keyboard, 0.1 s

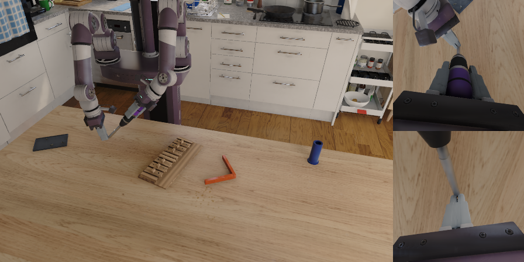R -406 787 1058, 17 98 1, 11 -1 -99, 2. L -275 680 1071, -70 71 -8, 42 50 75, 36. Base. Camera 876, 0 58 81, 100 0 0

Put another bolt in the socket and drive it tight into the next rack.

R> x1 L> x10
